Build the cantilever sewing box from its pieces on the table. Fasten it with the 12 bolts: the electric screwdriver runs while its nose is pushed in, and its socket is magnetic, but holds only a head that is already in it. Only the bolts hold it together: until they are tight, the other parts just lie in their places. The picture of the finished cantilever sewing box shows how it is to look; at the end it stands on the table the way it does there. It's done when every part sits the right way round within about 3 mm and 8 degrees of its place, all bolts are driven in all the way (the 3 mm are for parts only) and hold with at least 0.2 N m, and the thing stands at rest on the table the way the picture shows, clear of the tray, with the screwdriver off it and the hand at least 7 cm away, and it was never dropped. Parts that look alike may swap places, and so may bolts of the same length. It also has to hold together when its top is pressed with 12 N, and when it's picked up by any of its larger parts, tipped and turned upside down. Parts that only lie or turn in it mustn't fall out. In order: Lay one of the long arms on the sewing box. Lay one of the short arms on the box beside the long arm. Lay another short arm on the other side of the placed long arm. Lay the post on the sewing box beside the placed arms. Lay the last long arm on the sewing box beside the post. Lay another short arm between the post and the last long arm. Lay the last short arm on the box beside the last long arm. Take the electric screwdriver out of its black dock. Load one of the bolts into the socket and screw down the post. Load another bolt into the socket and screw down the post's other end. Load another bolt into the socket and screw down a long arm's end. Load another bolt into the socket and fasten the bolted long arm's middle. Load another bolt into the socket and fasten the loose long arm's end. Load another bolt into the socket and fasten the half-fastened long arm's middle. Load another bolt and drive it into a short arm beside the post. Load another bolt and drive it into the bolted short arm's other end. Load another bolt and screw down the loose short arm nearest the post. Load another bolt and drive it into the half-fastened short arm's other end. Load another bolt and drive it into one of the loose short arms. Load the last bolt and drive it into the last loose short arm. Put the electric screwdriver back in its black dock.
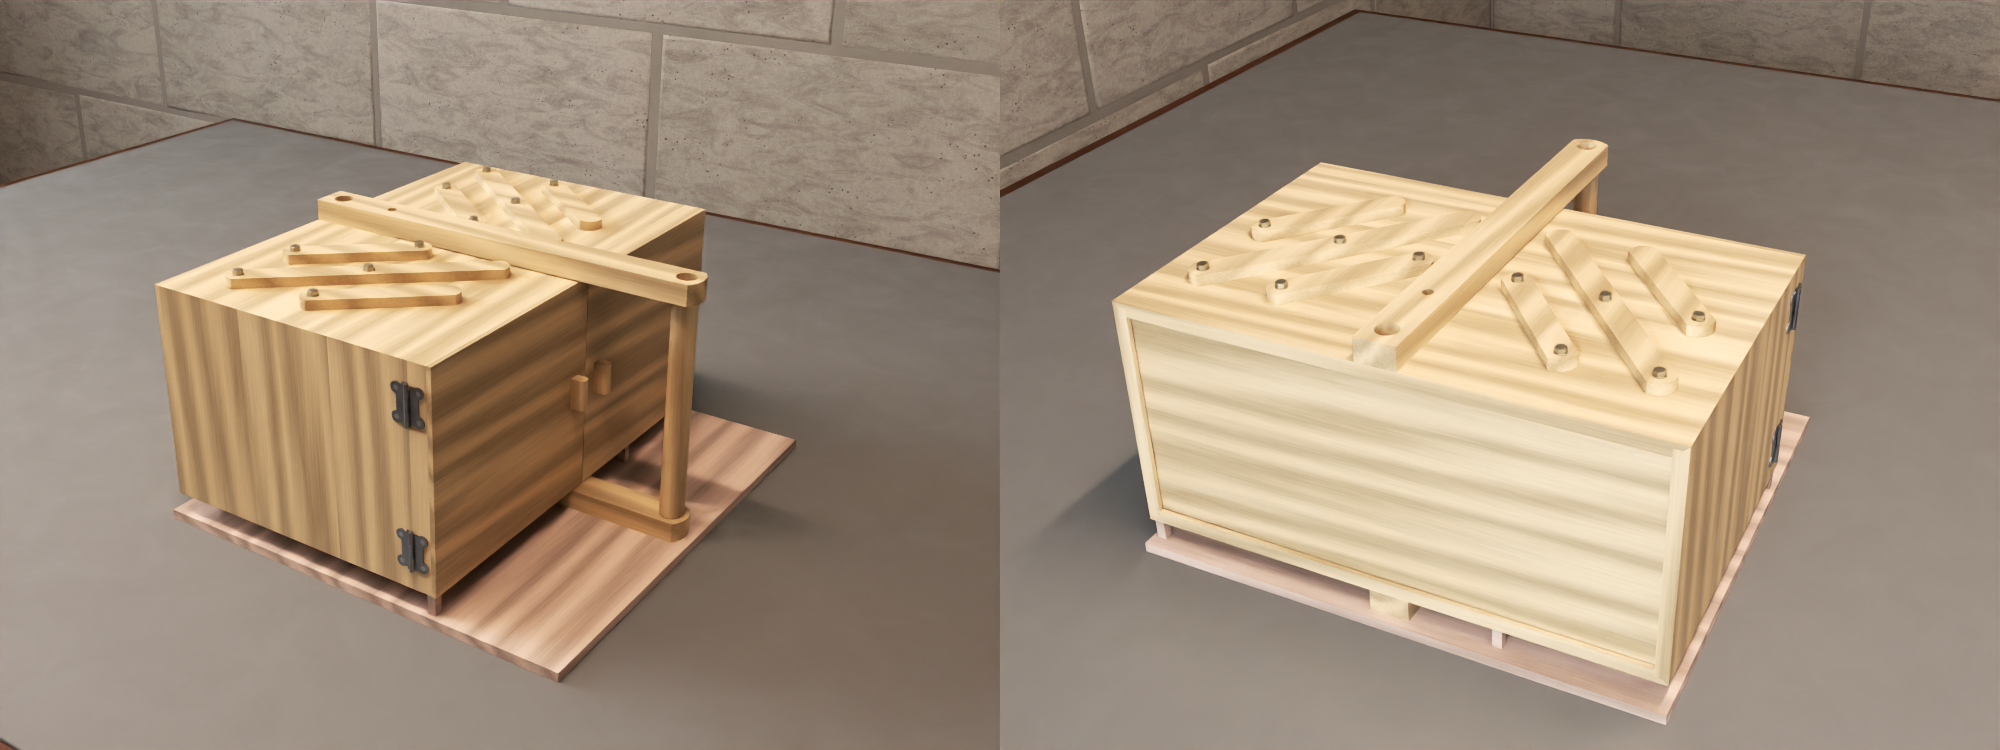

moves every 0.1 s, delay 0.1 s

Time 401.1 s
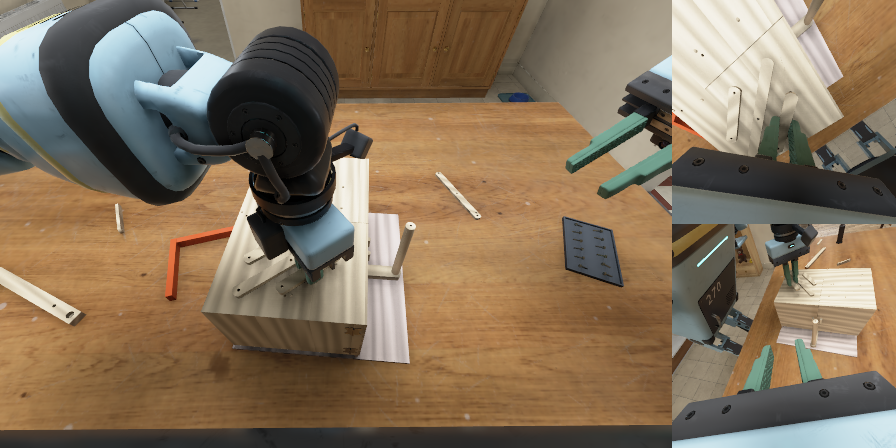C551 R567551308422557473467499594031e632562262 L492579295501600501558501419014e415531297

L500506500500500500500
hold
hold
L500500500
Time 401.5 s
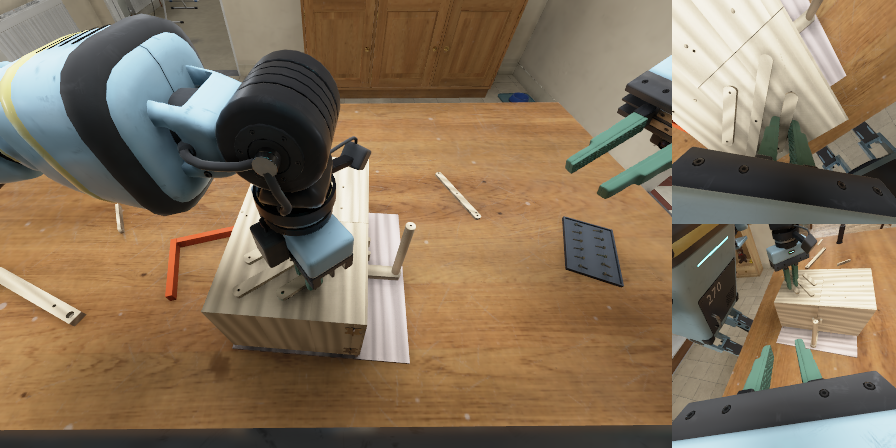C551 R567551308422557473466499594031e632563262 L492581294500600501559501419014e415533297

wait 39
L501502501
L501504501500501500500
L501503501
hold
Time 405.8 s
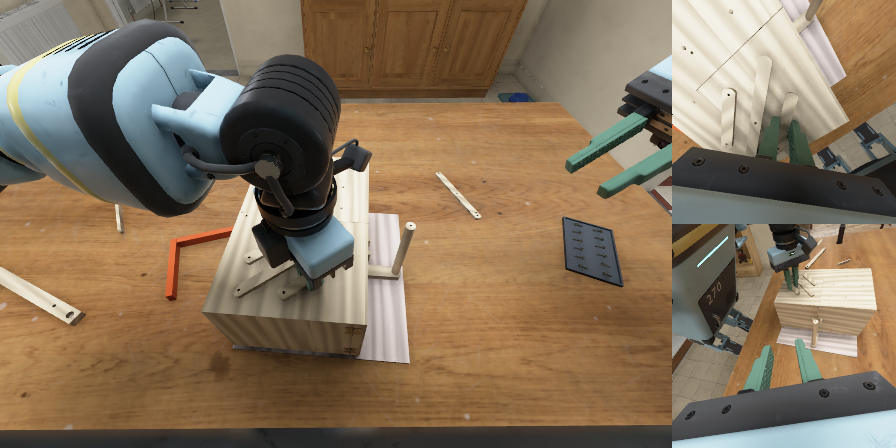C551 R567551308422557473466499594031e632563262 L492582295500600501558501419014e415534297

hold
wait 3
L500502500
L500503500
L500503500
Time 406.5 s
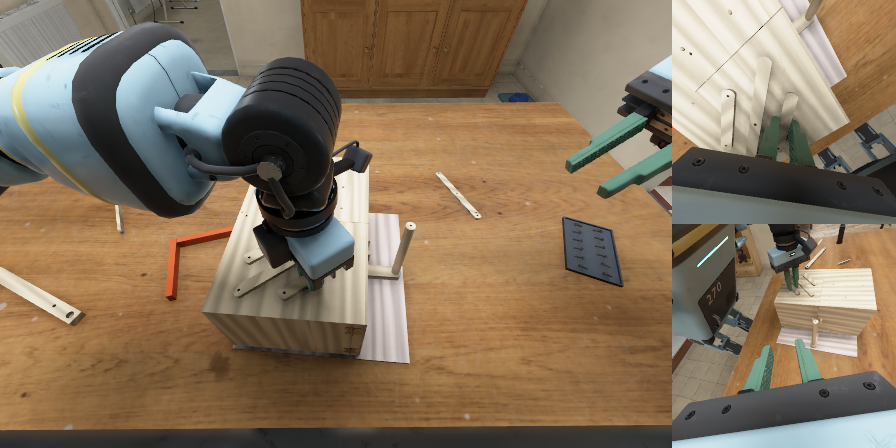C551 R567551308422557473466499594031e632563262 L492583295500600501558501419014e416534297

L500503500
L500503500
hold
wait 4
Le501510501
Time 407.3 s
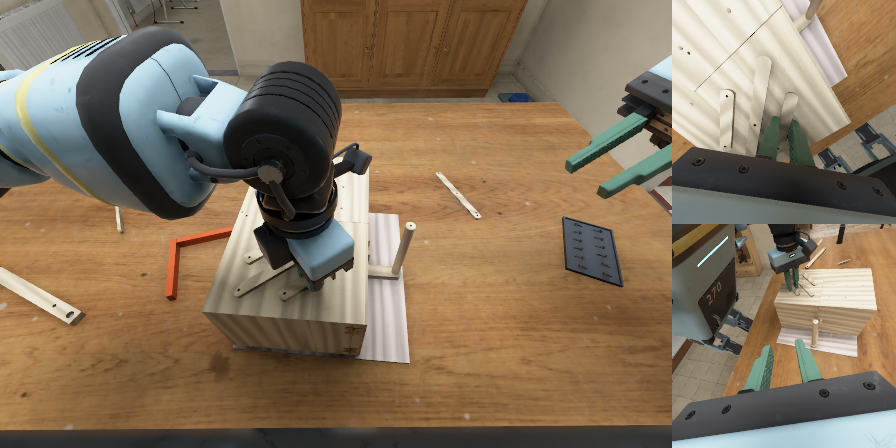C551 R567551308422557473466499594031e632563262 L492583295500600501558501419014e416534297

hold
L500502500
R500499500 L500501500
hold
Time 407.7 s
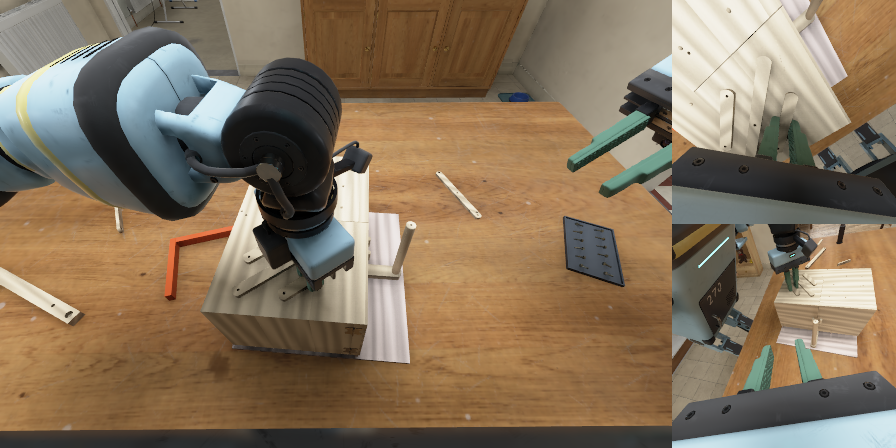C551 R567551307422557473466499594031e632562262 L492583295500600501558501419014e416536297

hold
L499501500500500500514
L499500500
L500500500500500500507
L500495500
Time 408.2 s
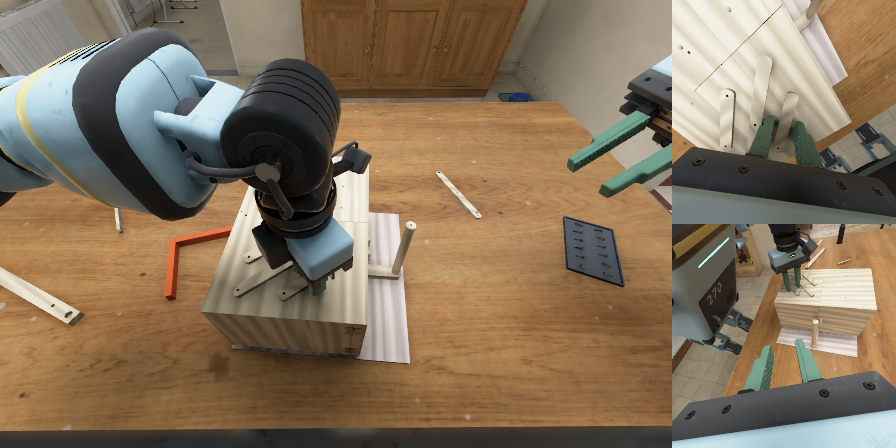C551 R567551307422557473466499594031e632562262 L492583295500600501558501419027e416536297

L500488500
L500482500
L500477500
L500479500
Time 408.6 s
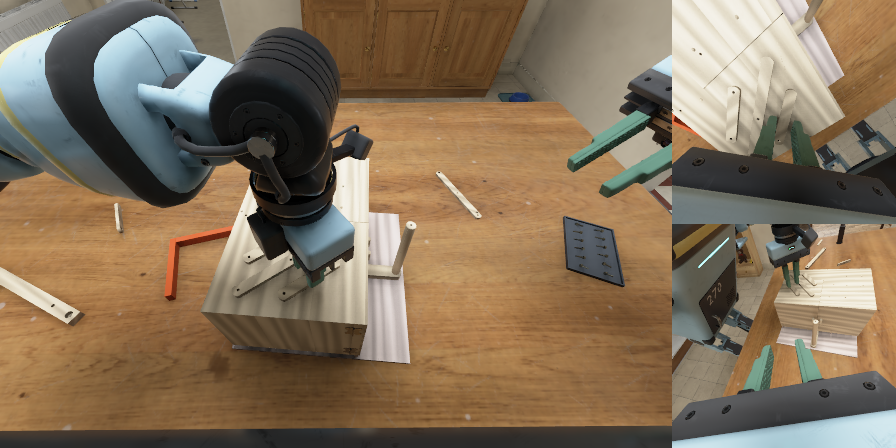C551 R567551307422557473466499594031e632562262 L492577295500600501558501419021e416534297

L500484500
L500491500
hold
hold
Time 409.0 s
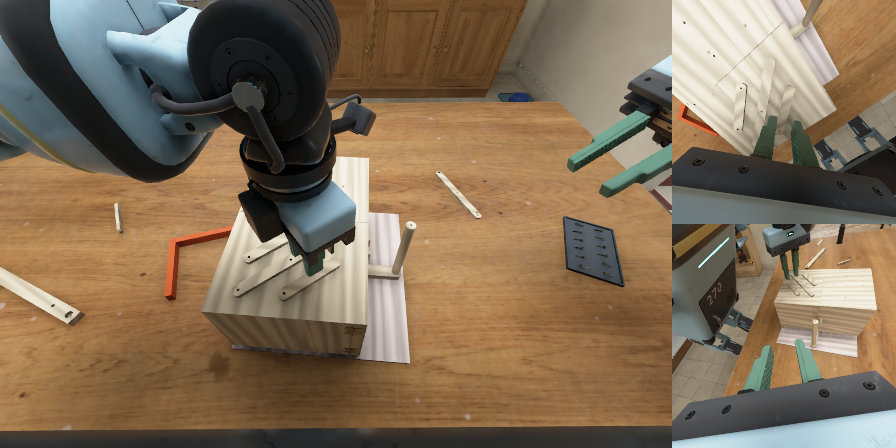C551 R567551307422557473466499594031e632562262 L492571295500600501558501419021e416530297

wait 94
L497500500500501500505
L491501500500502500500
L481502501500504500505
L469503502500507500500
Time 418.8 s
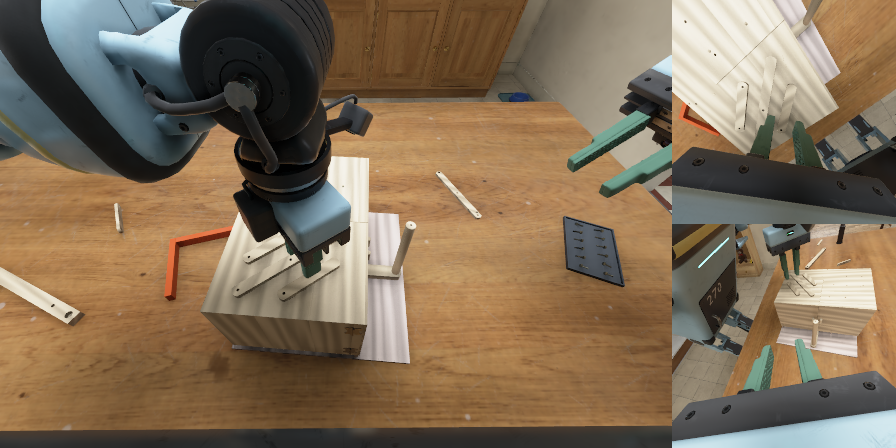C551 R567551307422557473466499594031e632562262 L490571295500600501557501418026e415530297

L460505502500509500505
L456505503500510500500
L454505503499511501504e457506477
Re500499500 L453506503499511501500
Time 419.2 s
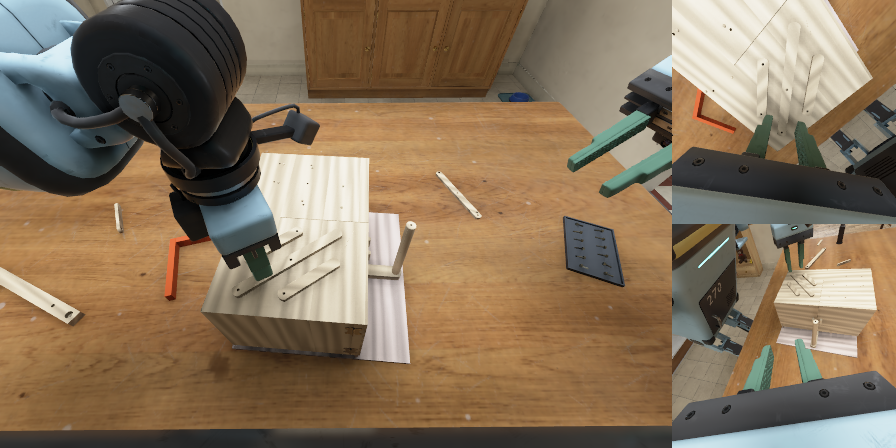C551 R567551307422557473467499594031e632562262 L474573296501600501546501411032e399534291

L452509503500511500500e457508470
L451514503500511500500
L453512505501511500500
L455517503500511501500
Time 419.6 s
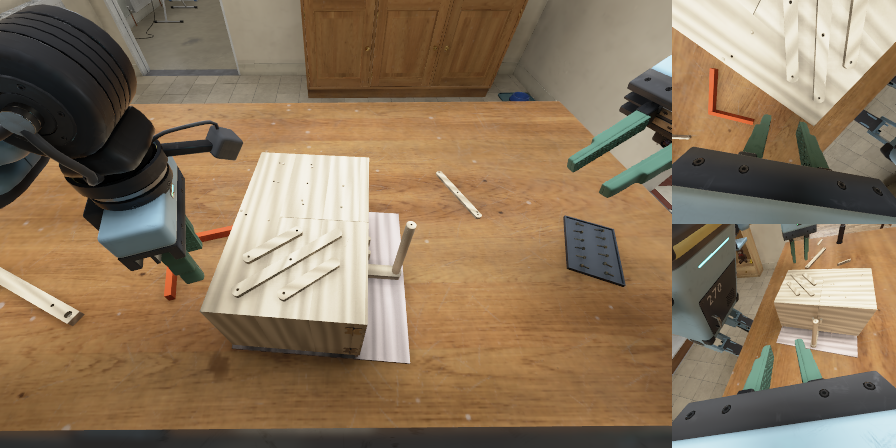C551 R567550307422557473466499594031e632562262 L454576297501600501531501405036e381537278

L456518502499511501505
L455519502500511501500
L455518503500511500497e476503461
L455517503500511500500
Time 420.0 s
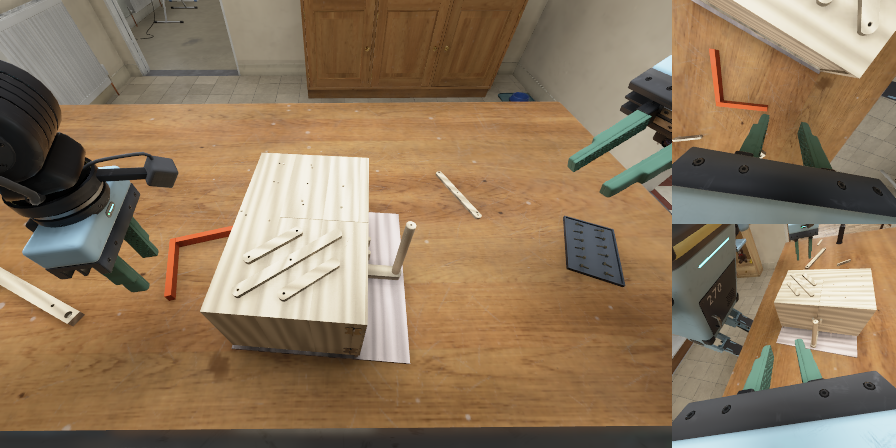C551 R567550307422557473467499594031e632562262 L434584298500600501515501401041e368542262

L455517503500511500500
L455518502500511501500
L455517503500511500500
L454518504500511500500
